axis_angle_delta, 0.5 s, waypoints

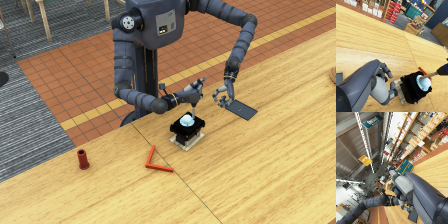R 556 -135 323, -41 91 11, 91 39 13, 0, tips 67 94 79, 21 38 76, 5 30 66, -11 28 65, -28 40 74. L 581 -40 152, -15 -84 -52, -95 -2 31, 4, tips 18 -33 106, 18 -60 108, 7 -43 74, -10 -41 66, -21 -39 59. Base. Camera 1607 -1094 1415, -60 44 -67, 60 80 -1

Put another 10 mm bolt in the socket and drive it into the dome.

right position: 0.0 -0.3 -0.4; rotation: -0.68 -0.73 -0.01 0.2; thumb: -0.4 0.2 0.1; index: 0.0 0.0 -0.4; middle: 0.0 0.2 -0.5; ring: -0.1 0.2 -0.4; little: 0.0 0.1 -0.1
left position: 0.0 0.0 0.0; gripper: 0.4; thumb: 0.0 0.0 0.0; index: 0.0 0.1 0.0; middle: 0.0 0.0 0.0; ring: 0.0 0.0 0.0; little: 0.1 0.0 -0.1
base: 0.0 0.0 0.0
